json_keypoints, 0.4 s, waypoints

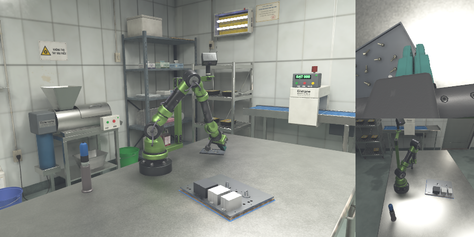R 138 430 802, -8 71 -70, 100 4 -7, 6. Camera 948 -901 1259, -65 74 -18, 75 66 -2
{"arm": {"points": [147.0, 344.9, 886.4, 124.7, 429.1, 802.9, 150.7, 430.2, 801.2]}}

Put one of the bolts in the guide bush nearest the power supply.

{"arm": {"points": [269.3, 261.4, 915.9, 246.0, 313.9, 810.0, 265.6, 311.8, 806.6]}}
